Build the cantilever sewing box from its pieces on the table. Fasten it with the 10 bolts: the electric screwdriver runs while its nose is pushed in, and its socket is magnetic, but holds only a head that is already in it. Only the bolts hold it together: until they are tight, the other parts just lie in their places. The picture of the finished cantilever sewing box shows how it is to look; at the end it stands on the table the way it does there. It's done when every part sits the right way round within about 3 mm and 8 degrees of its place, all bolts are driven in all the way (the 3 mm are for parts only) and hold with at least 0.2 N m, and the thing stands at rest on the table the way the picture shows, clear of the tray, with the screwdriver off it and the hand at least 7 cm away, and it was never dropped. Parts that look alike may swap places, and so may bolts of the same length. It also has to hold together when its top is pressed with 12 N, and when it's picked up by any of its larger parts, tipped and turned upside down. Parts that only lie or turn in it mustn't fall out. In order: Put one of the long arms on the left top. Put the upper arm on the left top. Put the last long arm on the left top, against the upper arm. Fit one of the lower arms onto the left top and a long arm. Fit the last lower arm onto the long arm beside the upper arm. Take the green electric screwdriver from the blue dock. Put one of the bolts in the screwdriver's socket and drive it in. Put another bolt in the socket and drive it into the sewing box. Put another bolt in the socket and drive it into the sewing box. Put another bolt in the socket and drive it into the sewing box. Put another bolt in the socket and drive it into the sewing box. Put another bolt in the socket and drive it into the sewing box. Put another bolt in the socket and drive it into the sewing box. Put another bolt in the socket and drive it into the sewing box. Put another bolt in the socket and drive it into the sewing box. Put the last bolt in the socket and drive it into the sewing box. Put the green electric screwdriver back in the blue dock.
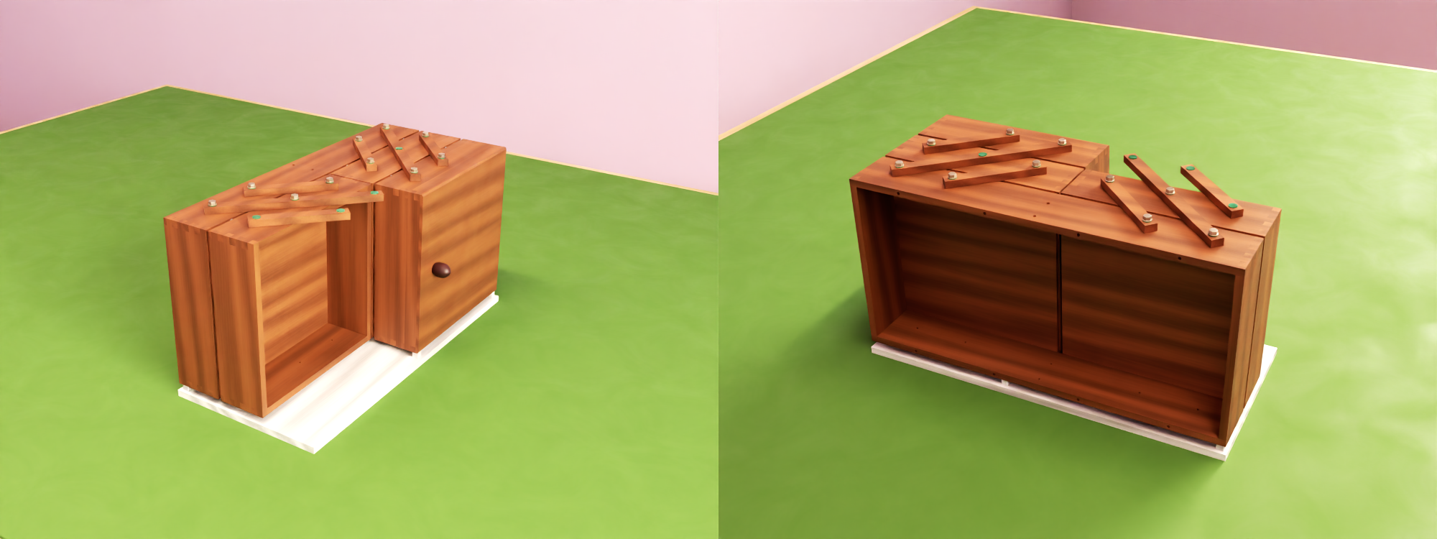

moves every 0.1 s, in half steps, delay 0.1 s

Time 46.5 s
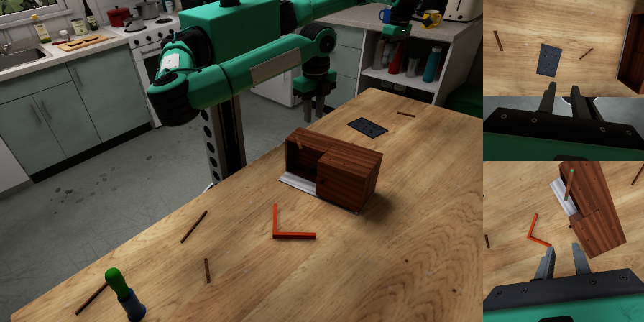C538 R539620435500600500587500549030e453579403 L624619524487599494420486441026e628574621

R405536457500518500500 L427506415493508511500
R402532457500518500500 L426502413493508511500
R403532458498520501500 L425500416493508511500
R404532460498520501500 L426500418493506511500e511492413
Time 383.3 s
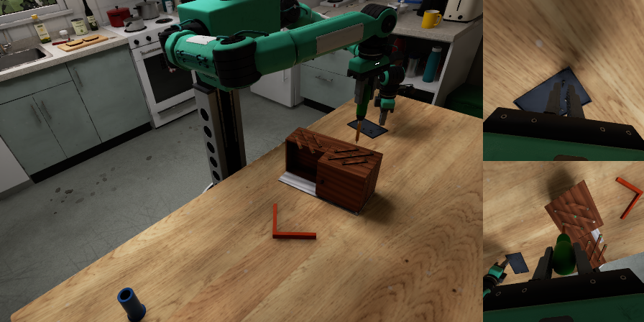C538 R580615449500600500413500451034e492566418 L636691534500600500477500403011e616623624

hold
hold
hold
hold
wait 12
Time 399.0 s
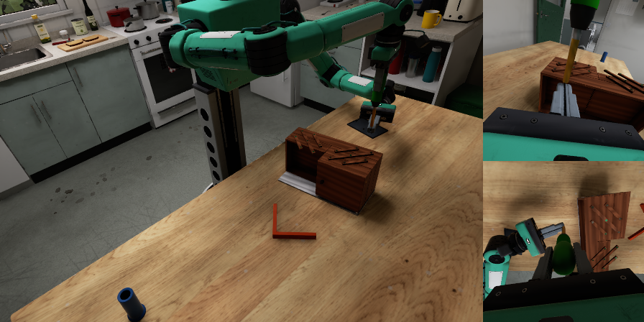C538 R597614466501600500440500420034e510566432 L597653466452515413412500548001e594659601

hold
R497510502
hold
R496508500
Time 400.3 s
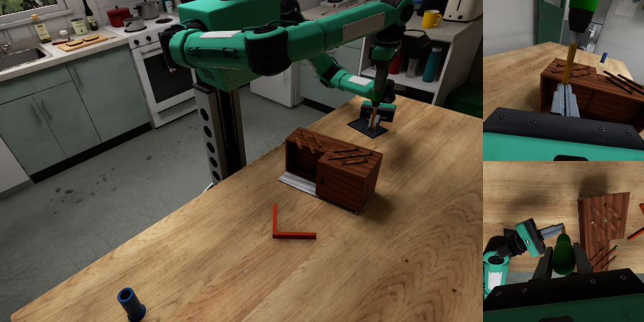C538 R598614466500600500440500420034e511566432 L597652466452514413412500548000e594659601

hold
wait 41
L497496499500500500514
L497496499500500500511
hold
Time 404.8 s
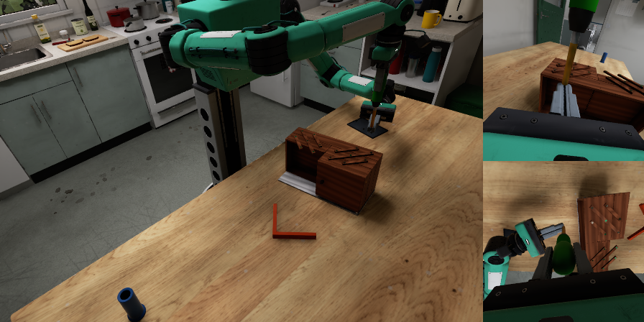C538 R598614467500600499440500420034e511566432 L597652466452514413412500548012e594659601

R497496499
R497490499 L499500507
R497482502 L504498516
R495472503 L514502529505496502500
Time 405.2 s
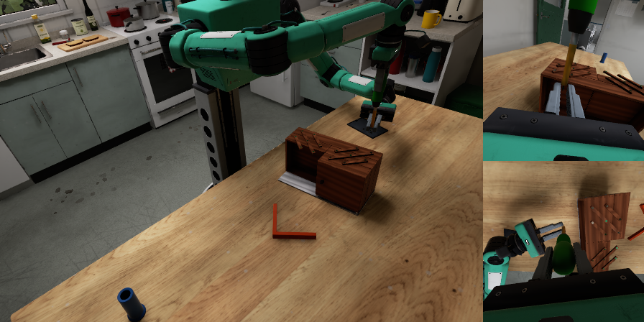C538 R598614466500600500440500420034e511566432 L597652467452514413412500548011e594659601

R495464503 L522510543514488504503
R489466497 L527514547521482504500
R479476491 L523516540525480507500
R461488480 L518520531527478508495e530456545
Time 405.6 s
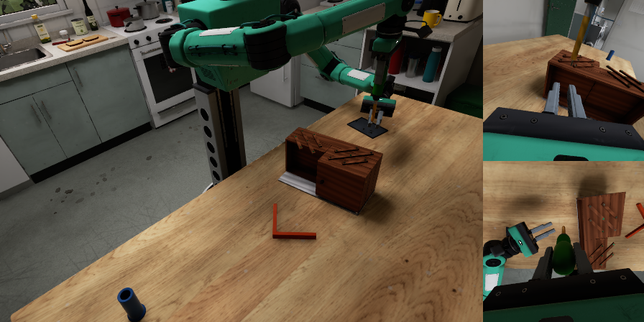C538 R597608466500600500440500420034e510563433 L603654475460522411408492539014e596655611

R441500469 L515522531527478508500
R425506462 L517522534527478508500
R415510459 L516522537527476508500
R414510457 L516520537527476508500
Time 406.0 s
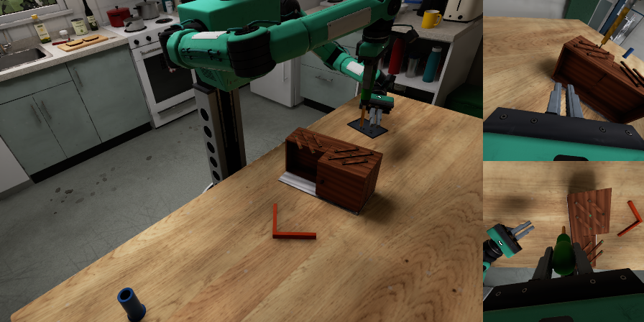C538 R584609460501600500440500420034e501563424 L607660482474538412404480520009e601645621

R415512456e425506453 L517520539527478508500
R424512460 L517520539527478508500
R438514471 L517520539529478507500
R458516482 L516520537529478507500
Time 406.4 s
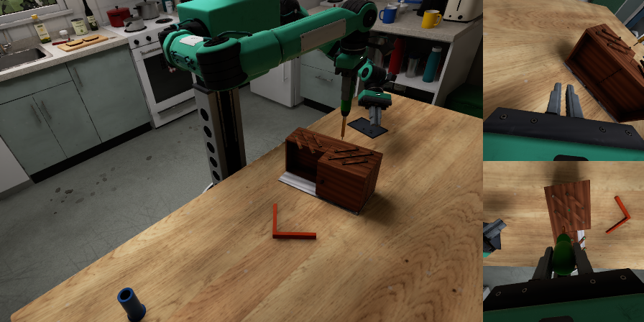C538 R568612451501600500440500420034e484564413 L611664490486555417404473499009e604637627

R478516489 L516520537527476508500
R491510496 L517520539527476508500
R496502500 L518520540527478508500
L518518540527478508500
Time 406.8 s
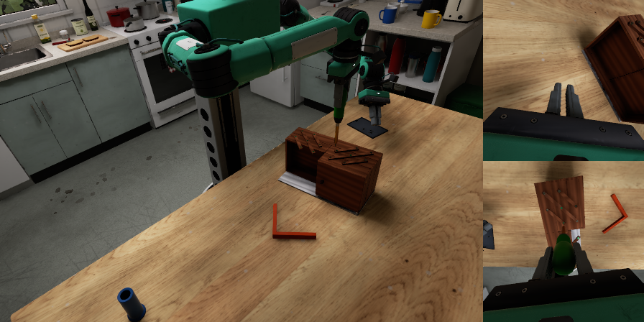C538 R564615449500600500440500420034e479567411 L615669498495570429407470477009e606634630

L515520540527476508500
L513518539527476508500
L514520540529478507500
L514520540529478507500
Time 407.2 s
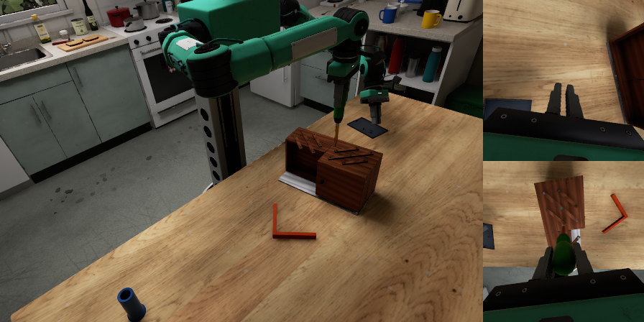C538 R564615449500600500440500420034e479567411 L619674507502583444415472455009e607632630

L514520540527478508500
L514520540527478508500
L515518542527478508500
L514516540527476508500
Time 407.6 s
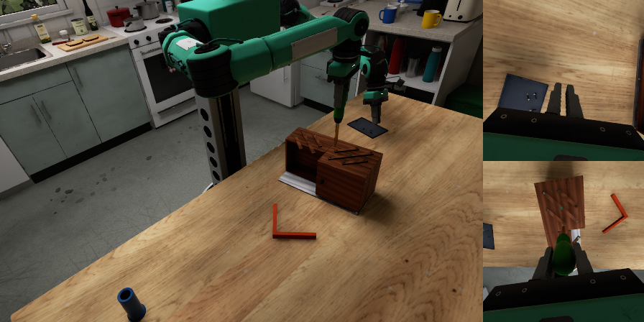C538 R564615449500600500440500420034e479567411 L623679516505593463426478437009e608631629

L511516540529476507500
L511518540529478507500
L512518541527478508500
L512524541526478509500
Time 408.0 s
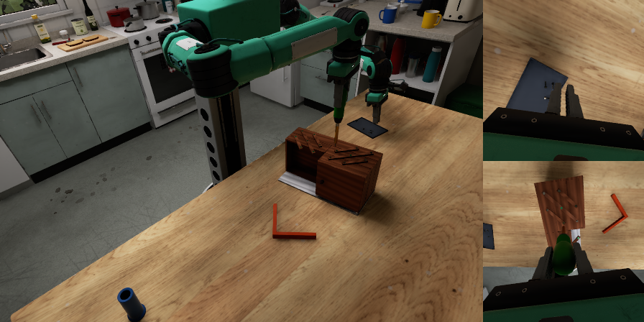C538 R564615449500600500440500420034e479567411 L626683524504599483439489421009e610631626

L512532537525480507500
L509532527519486505500
L503526514511492503500
L498516505
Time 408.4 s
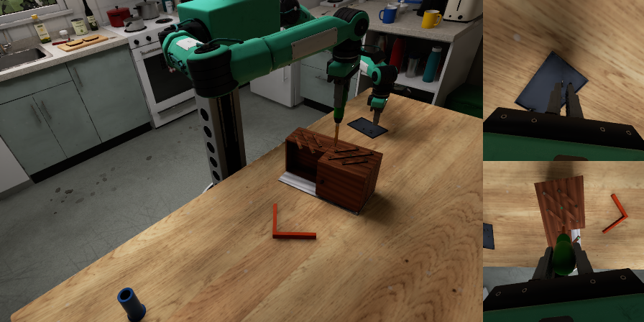C538 R564615449500600500440500420034e479567411 L629689531500600499450499413009e610633623

hold
hold
hold
hold
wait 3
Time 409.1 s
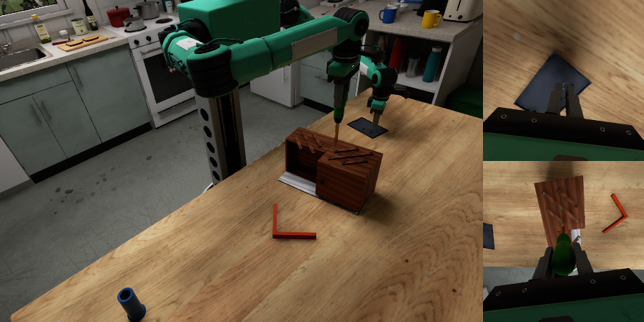C538 R564615449500600500440500420034e479567411 L629691532500600500450500413009e610634623

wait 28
R497500499 L498502501
R502508495 L498512501
R505514493 L499524498
R502514495 L498530497
R496512498 L499530498
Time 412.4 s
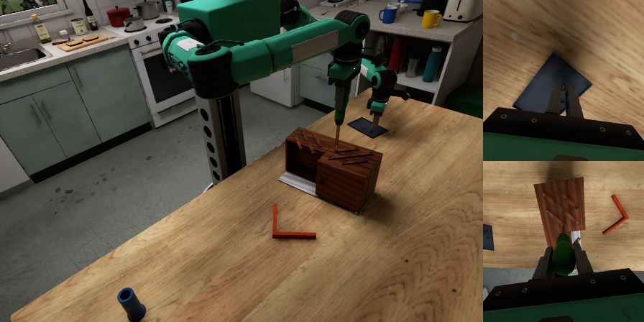C538 R565617448500600500440500420034e479568411 L629694531500600500450500413009e609635623

R497508499 L498522501
R498508501 L498512501499500498503
R498506501 L497504499499500498503
R498502501 L498504501500500500495
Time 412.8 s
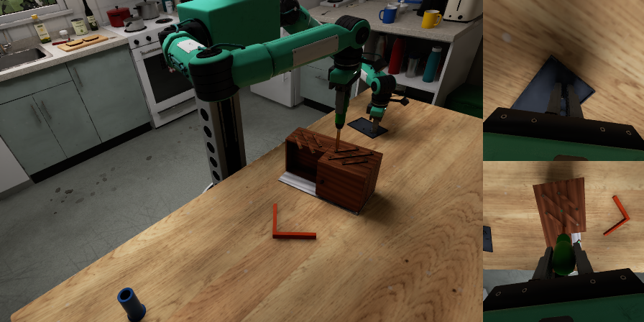C538 R565620448500600500440500420034e479569411 L629699531500600500450500413012e608637622

R498500501
R498500501 L497504499500500500491
hold
R497500499
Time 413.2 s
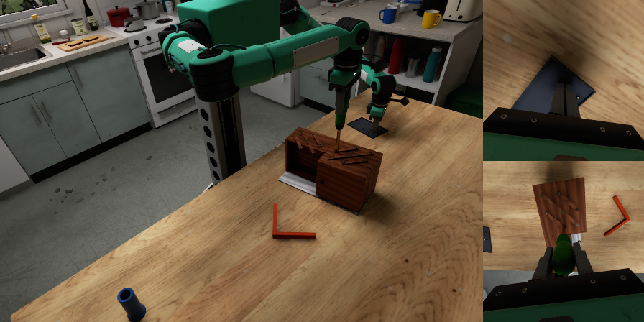C538 R565621448500600499440500420034e479570411 L629699531500600500450500413002e608637622

hold
hold
hold
hold
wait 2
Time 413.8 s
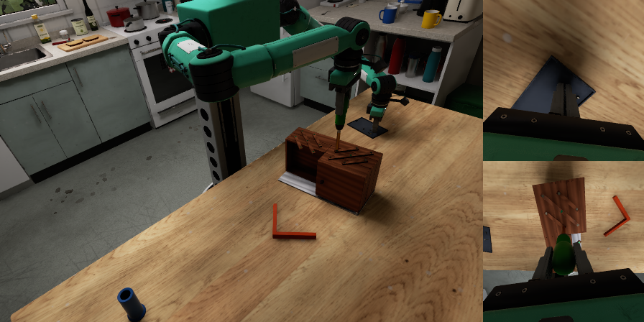C538 R565621447500600500440500420034e479570411 L629699531500600500450500413001e608637622

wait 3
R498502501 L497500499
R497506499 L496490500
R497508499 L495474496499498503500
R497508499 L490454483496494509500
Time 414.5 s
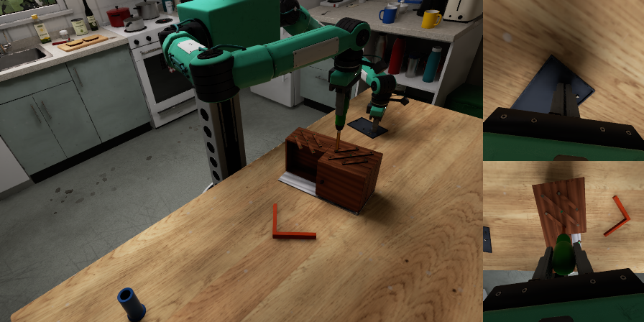C538 R565621447500600500440500420034e479570411 L629698531500600500451500413001e608636622

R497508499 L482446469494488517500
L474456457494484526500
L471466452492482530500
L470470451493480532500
